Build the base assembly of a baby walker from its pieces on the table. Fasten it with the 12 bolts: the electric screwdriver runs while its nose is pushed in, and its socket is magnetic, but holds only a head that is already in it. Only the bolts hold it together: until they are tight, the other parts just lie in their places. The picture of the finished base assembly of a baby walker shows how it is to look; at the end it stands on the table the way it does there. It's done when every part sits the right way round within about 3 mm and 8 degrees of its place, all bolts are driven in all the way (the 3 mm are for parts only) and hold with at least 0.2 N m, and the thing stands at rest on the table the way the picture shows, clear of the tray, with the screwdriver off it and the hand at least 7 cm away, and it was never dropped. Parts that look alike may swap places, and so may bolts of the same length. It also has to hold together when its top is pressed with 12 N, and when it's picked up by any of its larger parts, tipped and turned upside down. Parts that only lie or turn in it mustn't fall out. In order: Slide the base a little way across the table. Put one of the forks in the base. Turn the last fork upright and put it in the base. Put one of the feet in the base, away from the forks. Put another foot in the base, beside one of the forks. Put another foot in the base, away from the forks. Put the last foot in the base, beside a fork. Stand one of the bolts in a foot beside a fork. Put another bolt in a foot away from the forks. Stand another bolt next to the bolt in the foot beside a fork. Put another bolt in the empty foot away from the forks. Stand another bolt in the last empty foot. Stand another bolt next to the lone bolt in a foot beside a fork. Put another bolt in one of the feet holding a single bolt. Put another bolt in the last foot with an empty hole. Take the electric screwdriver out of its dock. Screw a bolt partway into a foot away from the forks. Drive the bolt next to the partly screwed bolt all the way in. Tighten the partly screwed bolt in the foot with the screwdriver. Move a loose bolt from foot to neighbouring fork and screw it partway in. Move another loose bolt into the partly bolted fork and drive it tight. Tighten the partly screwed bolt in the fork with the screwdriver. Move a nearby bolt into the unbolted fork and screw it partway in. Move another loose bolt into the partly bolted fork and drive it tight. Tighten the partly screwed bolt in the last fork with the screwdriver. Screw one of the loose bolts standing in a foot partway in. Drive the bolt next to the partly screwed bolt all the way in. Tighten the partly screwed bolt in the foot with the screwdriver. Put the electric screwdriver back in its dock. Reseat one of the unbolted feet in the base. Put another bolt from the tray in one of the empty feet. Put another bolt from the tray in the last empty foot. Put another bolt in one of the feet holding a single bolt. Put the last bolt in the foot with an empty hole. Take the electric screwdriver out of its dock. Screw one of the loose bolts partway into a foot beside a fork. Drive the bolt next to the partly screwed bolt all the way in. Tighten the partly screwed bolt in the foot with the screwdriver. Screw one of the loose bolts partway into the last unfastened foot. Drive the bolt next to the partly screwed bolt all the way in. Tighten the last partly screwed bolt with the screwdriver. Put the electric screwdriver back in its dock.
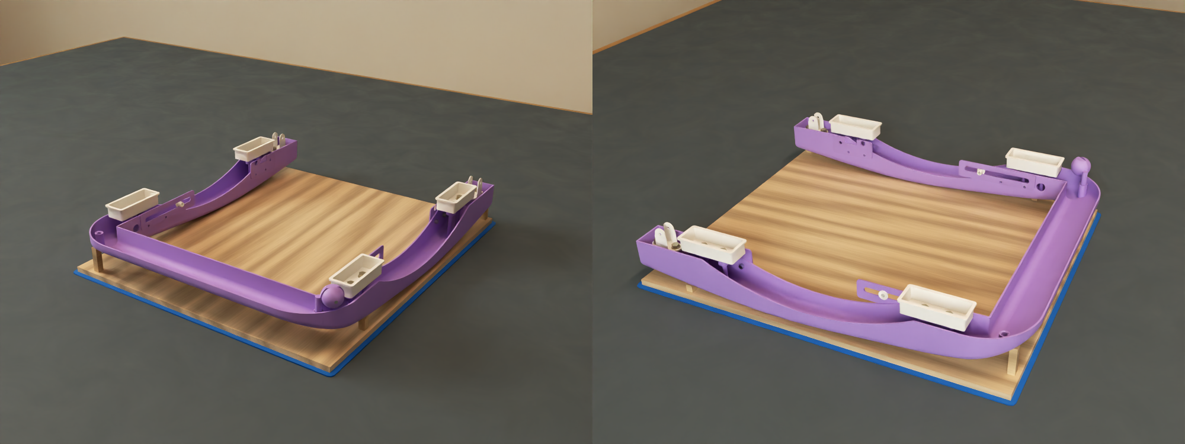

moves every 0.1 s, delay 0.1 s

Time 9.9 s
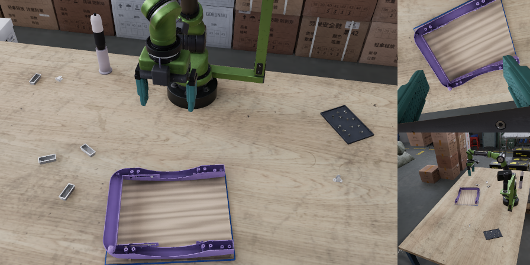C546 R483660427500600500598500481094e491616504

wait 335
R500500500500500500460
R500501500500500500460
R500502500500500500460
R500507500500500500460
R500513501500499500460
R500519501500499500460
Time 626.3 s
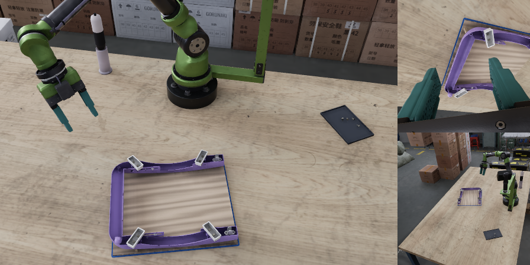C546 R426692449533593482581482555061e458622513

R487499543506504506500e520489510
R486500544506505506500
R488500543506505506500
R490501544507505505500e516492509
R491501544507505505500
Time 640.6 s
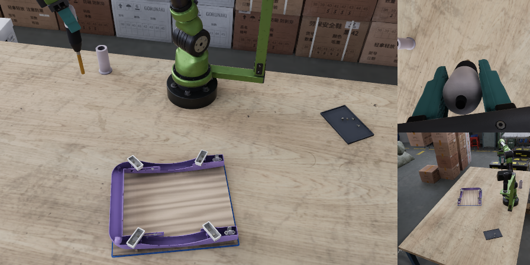C546 R417660505529595509530500405038e475613520

R509499473500518500500
R509499473500519501500
R510499474500519501500
R511499474500518500500
R512499474499518500500
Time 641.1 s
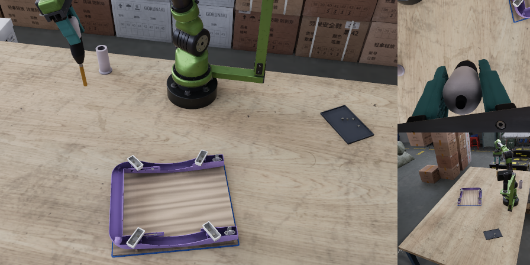C546 R422660490529596499496500400038e477613519

R512499474499518500500
R512499474500519500500
R513499475500519500500
R514498475500519500500
R514498475500518500500
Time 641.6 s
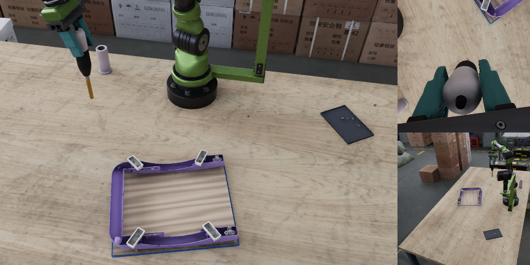C546 R429660476527596489462500407038e481612519

R514499476500518500500
R514499477500519500500
R515499477500519500500
R516499478500518500500
R517499479500518500500
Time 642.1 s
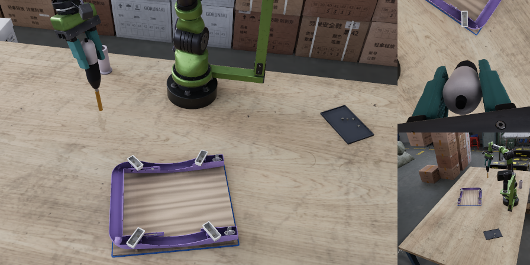C546 R436660463522596481433500426038e485611521

R518500479500519500500
R518503479500519500500
R518508480500519500500
R519515481500519499500
R519522482500518499500
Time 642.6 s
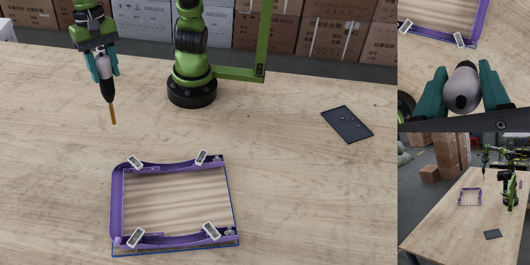C546 R446662451514596474412500453038e489610525

R519527482500518500500
R519530484500518500500
R517530487500515500500
R514528490500512500500
R508523494501508500500
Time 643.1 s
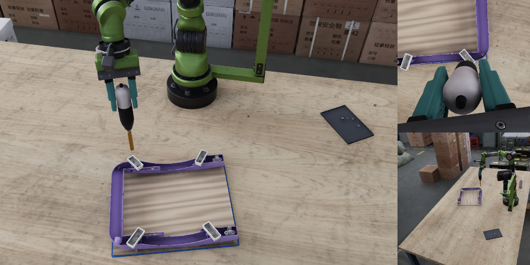C546 R456678443506596471402501482038e490610526

R504517497501504500500
R501509499500502500500
R500503500
R500500501
hold
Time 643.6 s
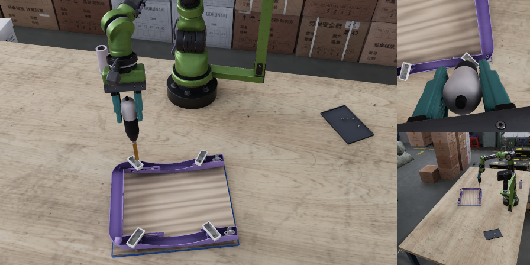C546 R458685441504596472401501488038e491610524

hold
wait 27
R500501499
R499503498
R499506498
R499508498499500500500
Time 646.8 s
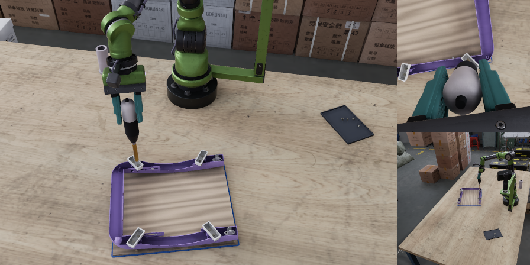C546 R458686441504596472401501488038e490610524

R500507499
R500504500
hold
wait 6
R500500500
hold
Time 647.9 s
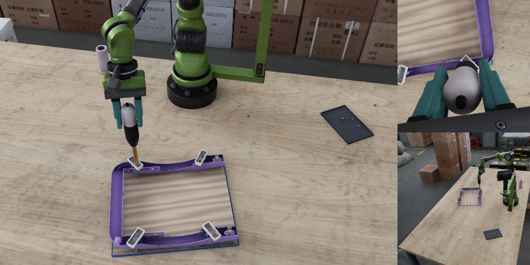C546 R457689441504596471401501488038e490610522

R500501500
hold
R500500501
R500500501
R500500500
